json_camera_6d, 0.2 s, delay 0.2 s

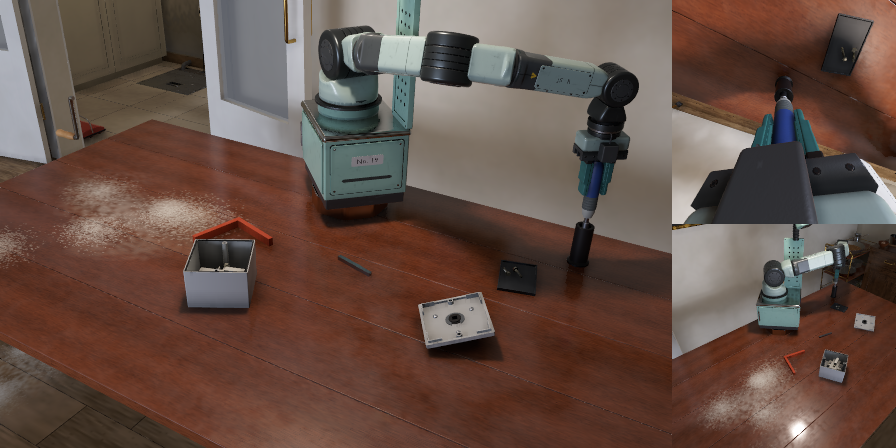R 540 -76 1445, 0 87 49, -100 4 -6, 29. Camera 820, 1 -87 -49
{"arm": {"position": [0.540, -0.076, 1.445], "rotation": [0.066, 0.490, -0.869, -0.998, 0.036, -0.055], "gripper": 0.029}}

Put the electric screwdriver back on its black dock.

{"arm": {"position": [0.536, -0.076, 1.445], "rotation": [0.066, 0.490, -0.869, -0.998, 0.050, -0.047], "gripper": 0.000}}
